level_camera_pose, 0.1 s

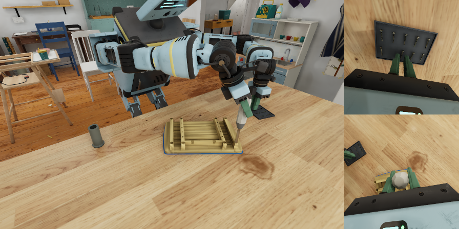R 246 321 514, 50 87 -1, -3 0 -100, 30. L 413 475 796, 0 100 0, 25 0 -97, 12. Base. Camera 506, -1 55 84, 100 1 0
R561580378550587499497500400030 L603619449500600500525500403012 B500500500

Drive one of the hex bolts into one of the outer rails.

R562580379550587499497500400000 L603619449500600500524500403012
